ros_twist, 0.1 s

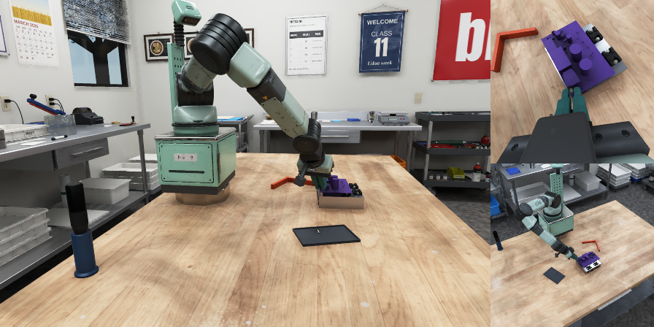R 414 -57 81, 19 61 -77, 95 -30 0, 8. Camera 391 -1065 372, -21 95 -22, 98 21 -2

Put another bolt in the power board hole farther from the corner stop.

twist: {linear: {x: 0.008, y: 0.005, z: -0.020}, angular: {x: 0.00, y: 0.00, z: 0.00}}
gripper: {position: 0.000}
